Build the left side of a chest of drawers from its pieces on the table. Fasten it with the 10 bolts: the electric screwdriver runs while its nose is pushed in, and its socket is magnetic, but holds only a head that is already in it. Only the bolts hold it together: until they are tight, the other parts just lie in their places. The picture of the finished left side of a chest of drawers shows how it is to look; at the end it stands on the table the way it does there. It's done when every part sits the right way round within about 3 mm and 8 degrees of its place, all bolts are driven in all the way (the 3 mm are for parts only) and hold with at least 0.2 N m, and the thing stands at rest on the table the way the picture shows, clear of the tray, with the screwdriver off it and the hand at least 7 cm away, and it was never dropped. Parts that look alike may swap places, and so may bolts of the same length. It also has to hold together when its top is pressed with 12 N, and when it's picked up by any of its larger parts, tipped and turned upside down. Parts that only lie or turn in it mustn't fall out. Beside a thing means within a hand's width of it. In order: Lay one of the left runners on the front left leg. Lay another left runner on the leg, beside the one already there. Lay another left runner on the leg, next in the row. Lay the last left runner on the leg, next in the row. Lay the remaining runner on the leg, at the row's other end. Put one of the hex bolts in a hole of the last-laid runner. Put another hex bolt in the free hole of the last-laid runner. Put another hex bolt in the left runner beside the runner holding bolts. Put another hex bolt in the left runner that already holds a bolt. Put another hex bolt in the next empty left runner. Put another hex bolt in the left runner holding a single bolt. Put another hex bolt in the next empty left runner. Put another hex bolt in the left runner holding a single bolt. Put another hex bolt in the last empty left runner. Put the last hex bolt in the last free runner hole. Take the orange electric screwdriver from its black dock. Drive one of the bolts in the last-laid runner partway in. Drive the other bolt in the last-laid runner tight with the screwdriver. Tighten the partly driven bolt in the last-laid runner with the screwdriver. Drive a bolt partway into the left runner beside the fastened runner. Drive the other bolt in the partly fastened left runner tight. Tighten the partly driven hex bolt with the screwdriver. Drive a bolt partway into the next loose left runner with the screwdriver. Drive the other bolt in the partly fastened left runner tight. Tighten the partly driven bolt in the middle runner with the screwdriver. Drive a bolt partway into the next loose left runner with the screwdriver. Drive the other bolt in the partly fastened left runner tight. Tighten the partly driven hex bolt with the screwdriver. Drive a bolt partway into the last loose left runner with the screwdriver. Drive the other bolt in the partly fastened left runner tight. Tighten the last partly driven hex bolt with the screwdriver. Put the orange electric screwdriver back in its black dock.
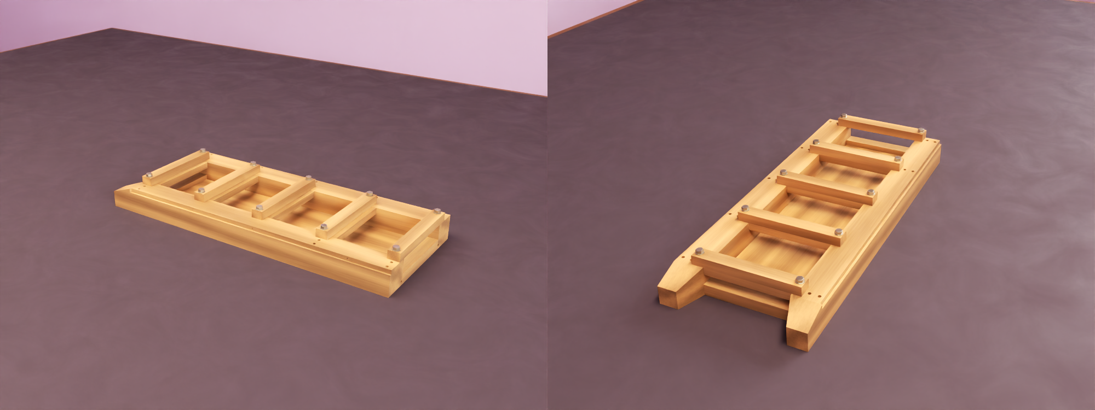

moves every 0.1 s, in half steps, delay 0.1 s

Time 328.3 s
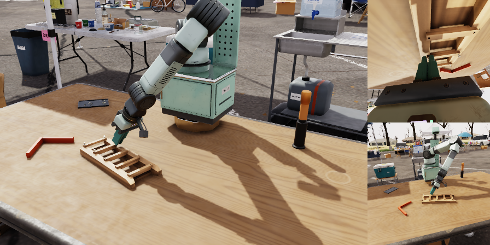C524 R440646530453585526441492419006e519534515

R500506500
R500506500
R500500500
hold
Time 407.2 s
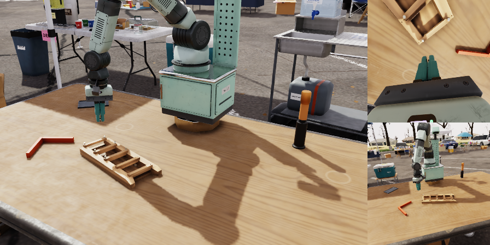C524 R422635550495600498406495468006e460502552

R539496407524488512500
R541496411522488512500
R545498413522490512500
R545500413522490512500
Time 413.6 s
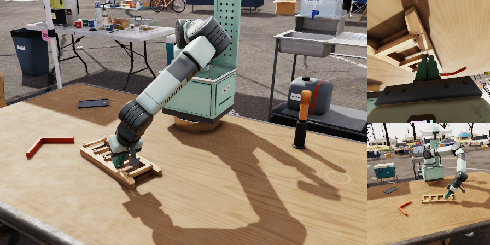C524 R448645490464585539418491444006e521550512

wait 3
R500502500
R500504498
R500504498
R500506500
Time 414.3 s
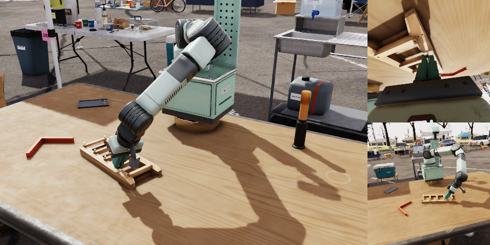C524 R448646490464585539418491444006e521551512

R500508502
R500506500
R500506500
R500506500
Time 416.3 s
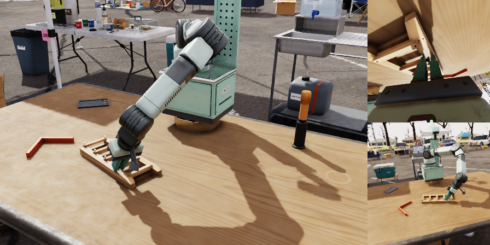C524 R448649490464585539418491444013e519551511

hold
hold
hold
hold
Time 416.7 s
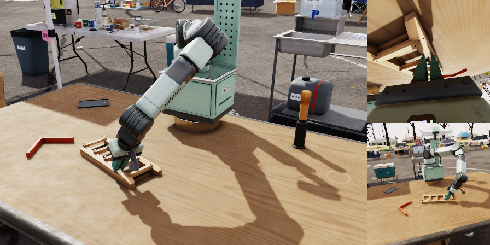C524 R448649490464585539418491444013e519551512

hold
hold
hold
hold
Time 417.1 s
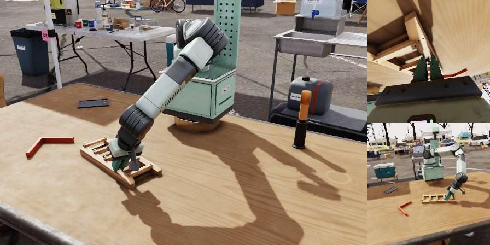C524 R448649490464585539418491444013e519551512

hold
hold
hold
hold
hold
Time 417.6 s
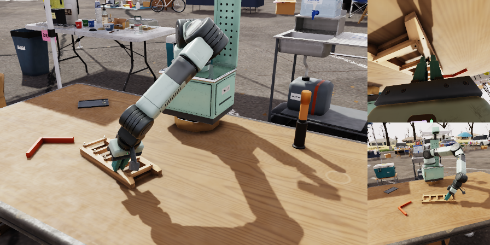C524 R448649490464585539418491444013e519551512

hold
hold
hold
hold
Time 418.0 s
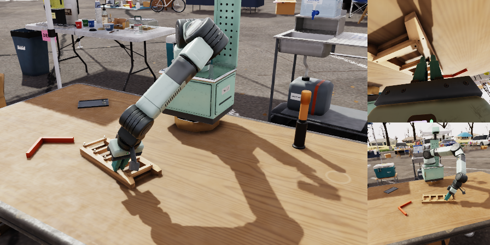C524 R448649490464585539418491444013e519551512

hold
hold
hold
hold
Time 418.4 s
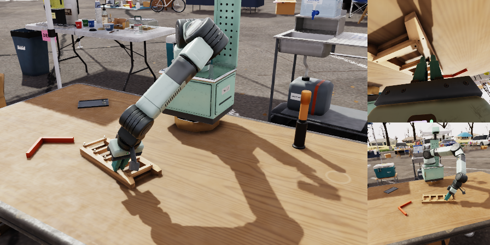C524 R448649490464585539418491444013e519551512

hold
hold
hold
hold
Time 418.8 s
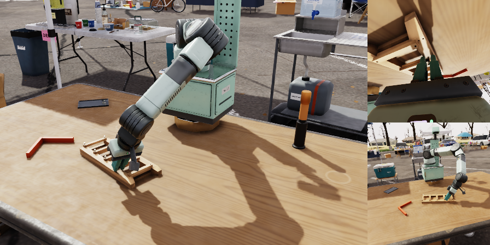C524 R448649490464585539418491444013e519551512

hold
hold
hold
hold
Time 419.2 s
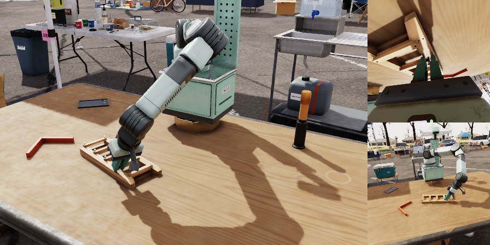C524 R448649490464585539418491444013e519551512

hold
hold
hold
hold
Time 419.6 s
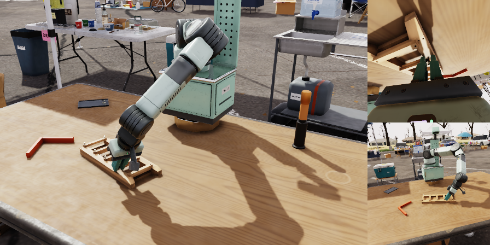C524 R448649490464585539418491444013e519551512

hold
hold
hold
hold
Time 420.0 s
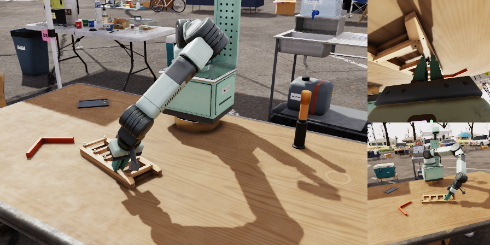C524 R448649490464585539418491444013e519551512

hold
hold
hold
hold
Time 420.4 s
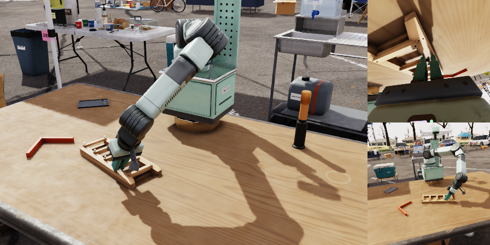C524 R448649490464585539418491444013e519551512

hold
hold
hold
hold
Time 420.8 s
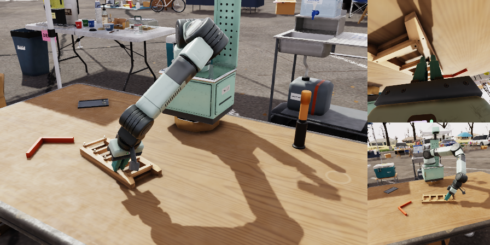C524 R448649490464585539418491444013e519551512

hold
hold
hold
hold
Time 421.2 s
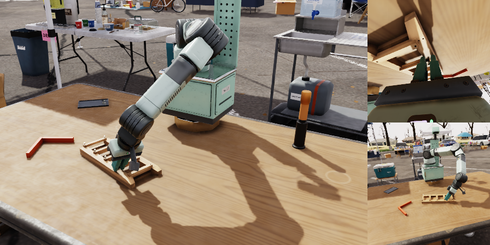C524 R448649490464585539418491444013e519551512

hold
hold
hold
hold
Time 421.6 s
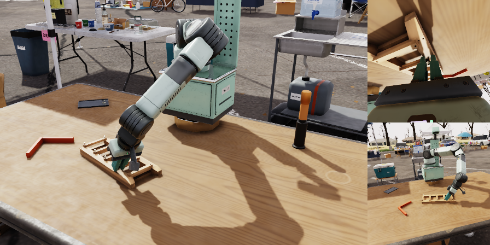C524 R448649490464585539418491444013e519551512

hold
hold
hold
hold
